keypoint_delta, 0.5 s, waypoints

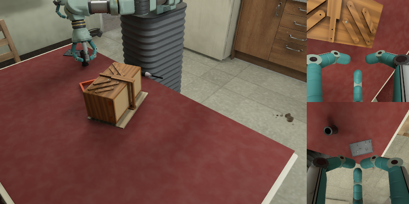R -557 546 1593, -10 99 -2, -63 -5 78, 12, tips 0 -14 132, 12 7 132, -12 7 133. L -313 556 1035, 12 95 -30, 36 -33 -87, 33, tips 0 25 133, 21 -12 133, -21 -12 133. Base. Camera 835, 0 61 79, 100 1 0

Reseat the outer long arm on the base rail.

R499501497497499504503500497t500500500i500500500m500501500 L499502497498502505501499497t500500500i500500500m500500500 B490496537
